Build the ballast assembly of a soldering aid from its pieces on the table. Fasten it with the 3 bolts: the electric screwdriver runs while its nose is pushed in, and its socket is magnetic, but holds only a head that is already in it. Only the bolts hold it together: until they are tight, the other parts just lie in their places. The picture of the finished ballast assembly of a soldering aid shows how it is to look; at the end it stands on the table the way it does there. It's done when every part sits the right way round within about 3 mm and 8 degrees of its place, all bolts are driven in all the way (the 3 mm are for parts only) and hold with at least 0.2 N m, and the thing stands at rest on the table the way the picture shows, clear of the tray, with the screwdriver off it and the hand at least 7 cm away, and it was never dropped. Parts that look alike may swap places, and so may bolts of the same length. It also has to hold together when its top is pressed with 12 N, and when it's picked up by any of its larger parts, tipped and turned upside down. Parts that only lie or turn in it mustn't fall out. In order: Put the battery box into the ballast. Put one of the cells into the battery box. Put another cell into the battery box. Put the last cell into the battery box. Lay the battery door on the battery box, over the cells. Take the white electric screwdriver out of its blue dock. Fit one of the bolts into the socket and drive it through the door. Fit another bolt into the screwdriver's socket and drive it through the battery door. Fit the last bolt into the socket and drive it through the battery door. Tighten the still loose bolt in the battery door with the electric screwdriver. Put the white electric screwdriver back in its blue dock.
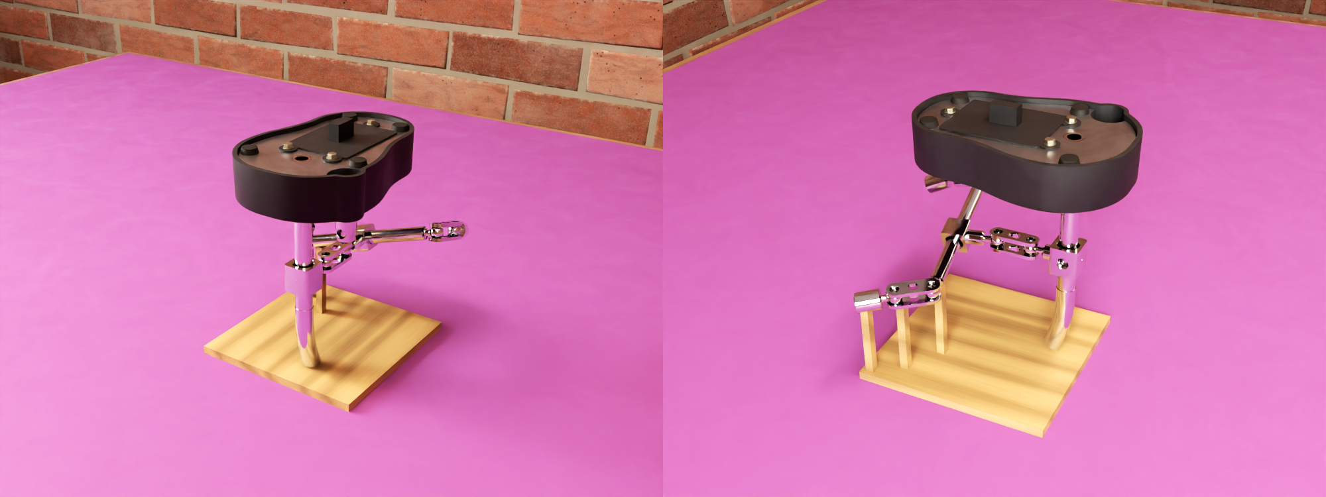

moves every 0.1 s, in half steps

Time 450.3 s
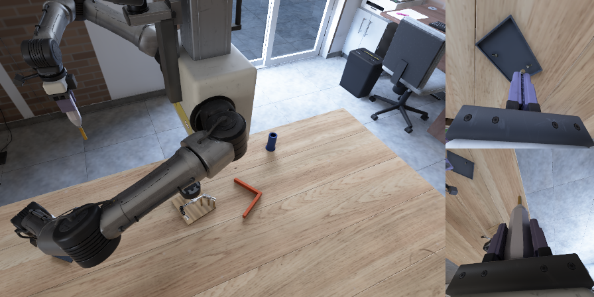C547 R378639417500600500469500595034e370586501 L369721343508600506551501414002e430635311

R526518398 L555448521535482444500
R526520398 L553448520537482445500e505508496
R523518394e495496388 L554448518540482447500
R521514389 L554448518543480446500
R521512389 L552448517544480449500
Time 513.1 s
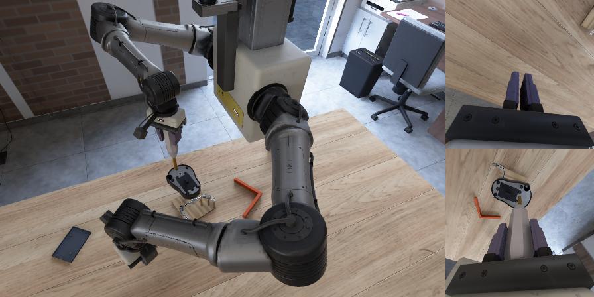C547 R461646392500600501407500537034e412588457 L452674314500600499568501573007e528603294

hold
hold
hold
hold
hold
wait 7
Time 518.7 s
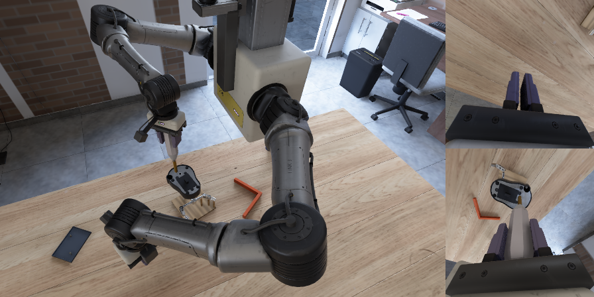C547 R461650392500600501407500537034e412590456 L452674314500600499568501573007e528603294

R498526499
R498520499
R500512500
hold
hold
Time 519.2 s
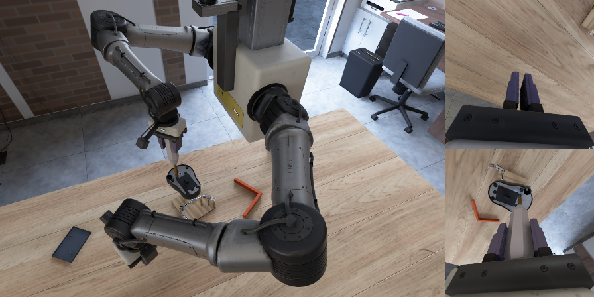C547 R461655392500600501407500537034e411593455 L452674314500600499568501573007e528603294

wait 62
R498498499
R498500499
R498504499
R500504500
R500504500
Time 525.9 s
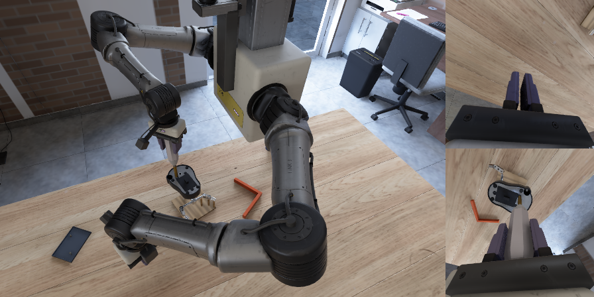C547 R461655392500600501407500537034e411593455 L452674314500600499568501573007e528603294

R500498500
hold
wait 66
R501496498
R501494498
hold
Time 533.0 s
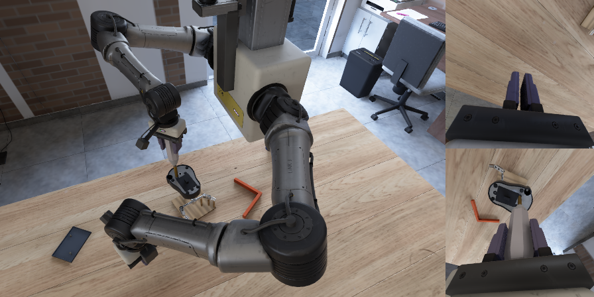C547 R461655392500600501407500537034e411593455 L452674314500600499568501573007e528603294

R500498500
R502502501
R503504499
R501504498
hold
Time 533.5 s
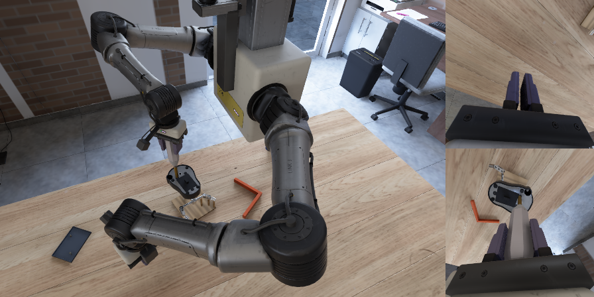C547 R461656392500600501407500537034e411593455 L452674314500600499568501573007e528603294

R500502500
R500502500
R500504500
R500498500
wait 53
R500500500
R498502499
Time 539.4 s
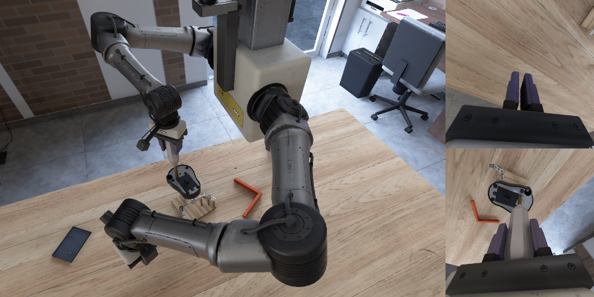C547 R461656392500600501407500537034e411594455 L452674314500600499568501573007e528603294

R499502502
R498502504
R499502506
R497502505
hold
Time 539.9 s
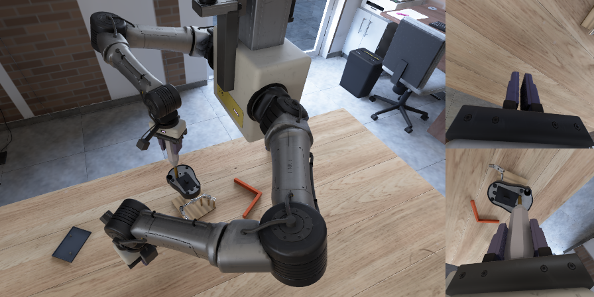C547 R461657393501600500407501537034e411594456 L452674314500600499568501573007e528603294

hold
R499500502
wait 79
R500502500
R501504498
hold
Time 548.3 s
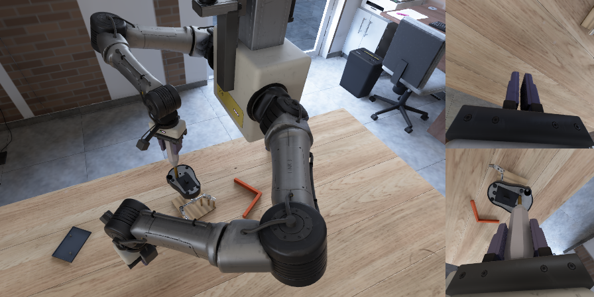C547 R461657392501600500407501537034e411594455 L452674314500600499568501573007e528603294

R501506498
R499506497
R499508497
hold
hold
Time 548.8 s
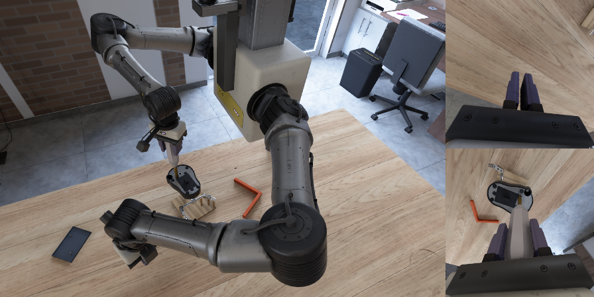C547 R461657392501600501407500537034e411594455 L452674314500600499568501573007e528603294

R500504500
hold
hold
hold
hold
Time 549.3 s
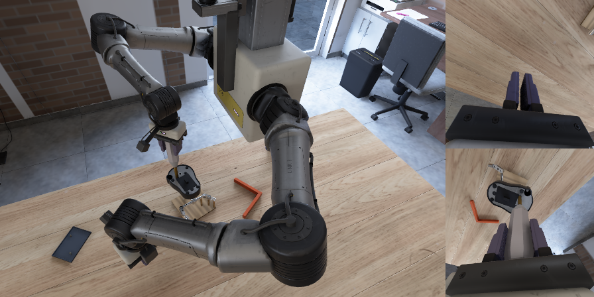C547 R461657392501600501407500537034e411594455 L452674314500600499568501573007e528603294

hold
hold
hold
hold
hold
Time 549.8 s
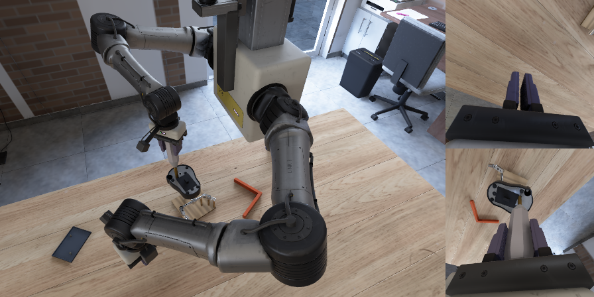C547 R461657392501600501407500537034e411594455 L452674314500600499568501573007e528603294

hold
hold
hold
hold
hold
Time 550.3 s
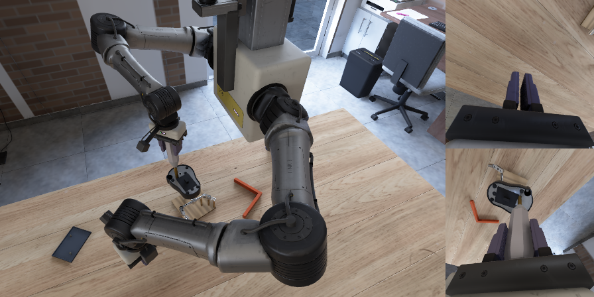C547 R461658392501600501407500537034e411594455 L452674314500600499568501573007e528603294

hold
hold
hold
hold
hold
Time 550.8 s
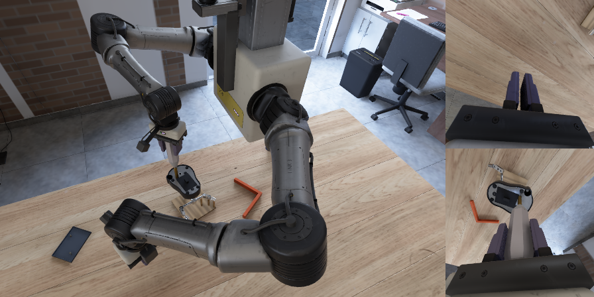C547 R461658392501600501407500537034e411595455 L452674314500600499568501573007e528603294

hold
hold
hold
hold
hold
hold
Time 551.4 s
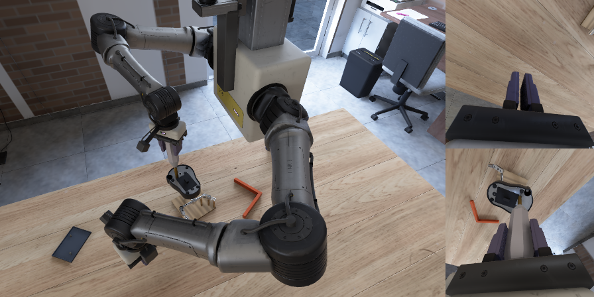C547 R461658392501600501407500537034e411595455 L452674314500600499568501573007e528603294

hold
hold
hold
hold
hold
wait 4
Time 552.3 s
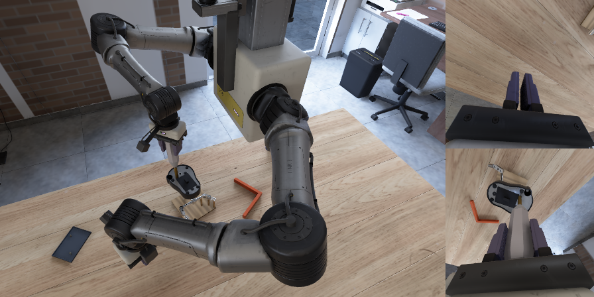C547 R461658392501600501407500537034e411595455 L452674314500600499568501573007e528603294

hold
hold
hold
hold
hold
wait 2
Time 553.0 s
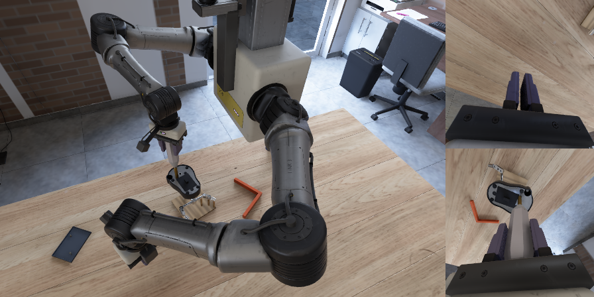C547 R461658392501600501407500537034e411595455 L452674314500600499568501573007e528603294

hold
hold
hold
hold
hold
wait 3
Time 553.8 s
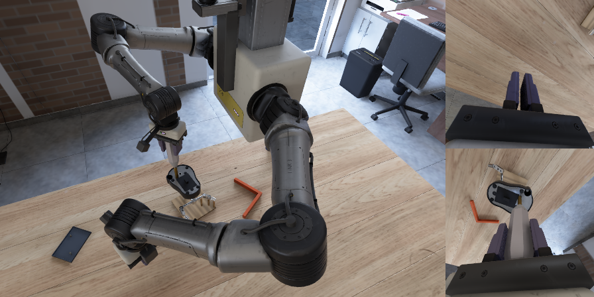C547 R461658392501600501407500537034e411595455 L452674314500600499568501573007e528603294

hold
hold
hold
hold
hold
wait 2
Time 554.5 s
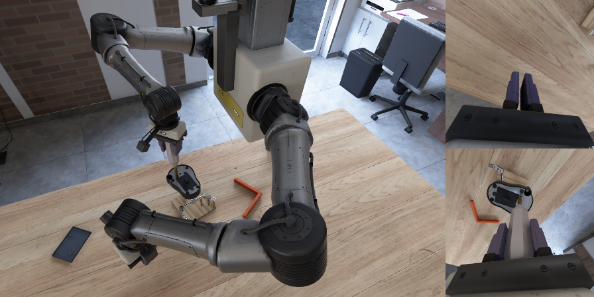C547 R461658392501600501407500537034e411595455 L452674314500600499568501573007e528603294

hold
hold
hold
hold
hold
hold
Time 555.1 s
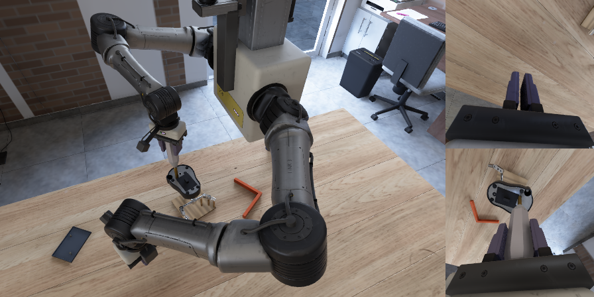C547 R461658392501600501407500537034e411595455 L452674314500600499568501573007e528603294

hold
hold
hold
hold
hold
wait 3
